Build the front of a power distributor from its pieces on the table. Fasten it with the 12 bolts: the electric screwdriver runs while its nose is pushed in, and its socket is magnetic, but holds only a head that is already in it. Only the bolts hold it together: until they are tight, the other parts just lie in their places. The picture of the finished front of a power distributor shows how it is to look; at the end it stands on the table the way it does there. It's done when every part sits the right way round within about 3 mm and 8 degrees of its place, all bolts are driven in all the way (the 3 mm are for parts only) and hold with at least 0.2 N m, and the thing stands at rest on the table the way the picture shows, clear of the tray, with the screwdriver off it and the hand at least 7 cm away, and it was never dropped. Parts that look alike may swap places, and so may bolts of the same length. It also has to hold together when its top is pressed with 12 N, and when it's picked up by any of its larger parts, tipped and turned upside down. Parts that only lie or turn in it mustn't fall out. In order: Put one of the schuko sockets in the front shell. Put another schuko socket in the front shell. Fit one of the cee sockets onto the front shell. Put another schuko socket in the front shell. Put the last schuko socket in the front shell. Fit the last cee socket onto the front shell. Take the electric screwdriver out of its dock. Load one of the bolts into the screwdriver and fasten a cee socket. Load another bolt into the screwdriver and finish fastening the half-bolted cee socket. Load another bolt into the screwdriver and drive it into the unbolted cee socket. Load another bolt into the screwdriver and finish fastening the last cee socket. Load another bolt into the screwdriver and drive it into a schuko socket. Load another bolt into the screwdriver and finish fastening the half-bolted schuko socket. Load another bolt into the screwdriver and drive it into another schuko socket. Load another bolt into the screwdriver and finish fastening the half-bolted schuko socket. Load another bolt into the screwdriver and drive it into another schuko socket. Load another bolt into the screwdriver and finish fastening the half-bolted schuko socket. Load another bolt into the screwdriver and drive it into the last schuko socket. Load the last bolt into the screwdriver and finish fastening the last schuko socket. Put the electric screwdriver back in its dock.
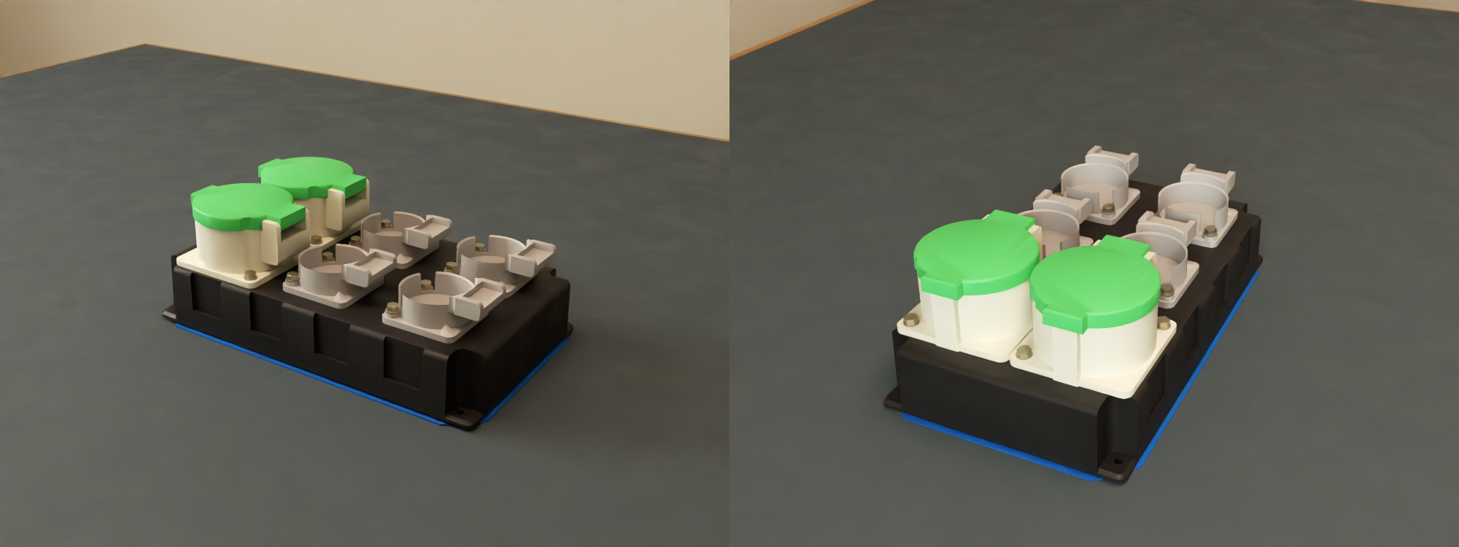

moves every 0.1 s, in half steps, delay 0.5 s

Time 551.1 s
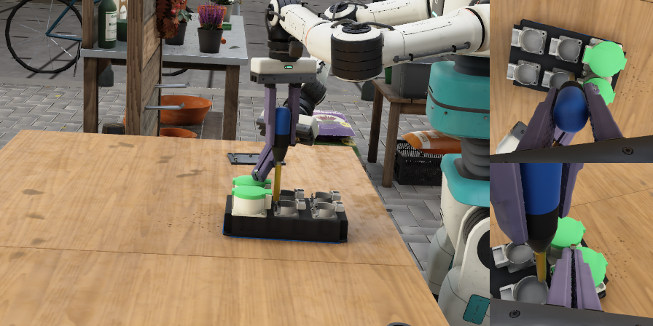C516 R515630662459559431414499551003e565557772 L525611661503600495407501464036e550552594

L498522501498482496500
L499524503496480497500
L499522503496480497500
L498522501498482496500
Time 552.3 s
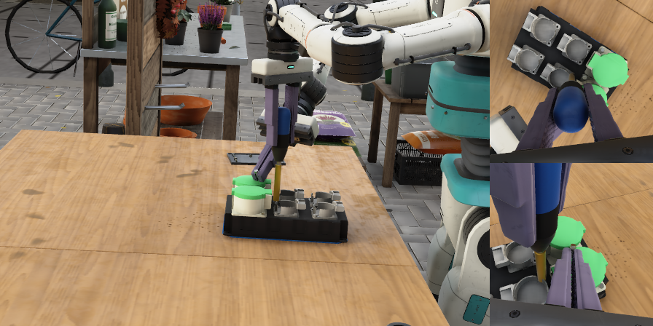C516 R515630662458559431414499551003e565558772 L525611660504600496423501437036e550553594

hold
hold
hold
Le508554516
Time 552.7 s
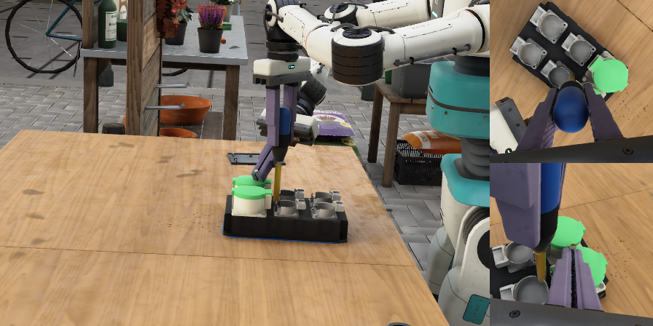C516 R515630662458559431414499551003e565558772 L525611660505600497433501426036e550554594

hold
L498522501
hold
hold
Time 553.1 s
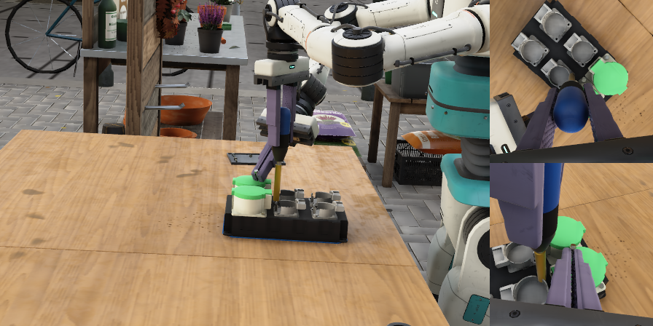C516 R515630662458559431414499551003e565558772 L525611660505600497437501423036e550554594

hold
hold
hold
hold
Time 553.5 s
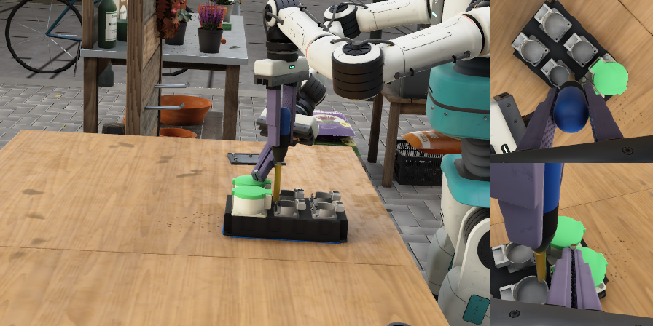C516 R515630662458559431414499551003e565558772 L525611660505600497437501423036e551560595

hold
hold
hold
hold
hold
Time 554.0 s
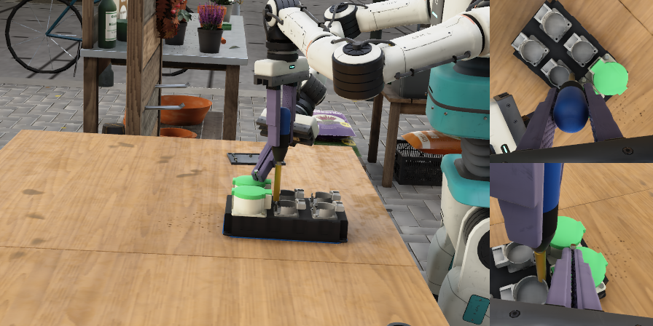C516 R515630662458559431414499551003e565558772 L525611660505600498437501423036e551560595

hold
hold
hold
hold
hold
